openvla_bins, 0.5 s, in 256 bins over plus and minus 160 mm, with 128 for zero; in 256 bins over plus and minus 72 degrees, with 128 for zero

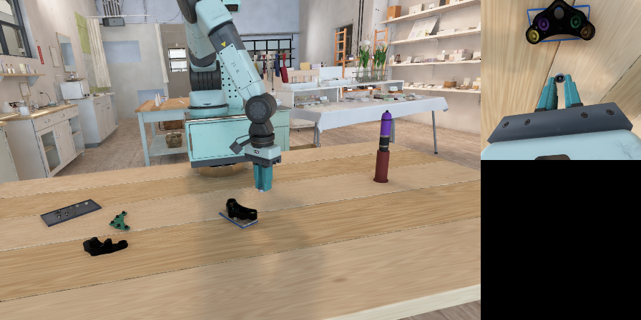R 67 72 838, 5 94 34, -70 -21 68, 18. Camera 392, -6 -95 -29

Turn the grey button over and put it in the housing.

72 145 95 124 128 128 42
